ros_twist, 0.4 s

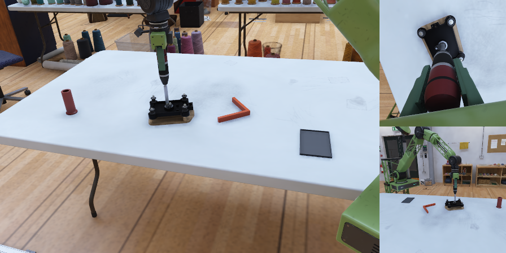R 951 71 202, 1 0 -100, 71 -71 1, 38. Base. Camera 1 750 653, 66 -54 -52, -67 -74 -7

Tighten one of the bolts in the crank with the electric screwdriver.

twist: {linear: {x: 0.000, y: 0.000, z: -0.002}, angular: {x: 0.00, y: 0.00, z: 0.00}}
gripper: {position: 0.000}
cmd_vel: {linear: {x: 0.000, y: 0.000}, angular: {z: 0.000}}
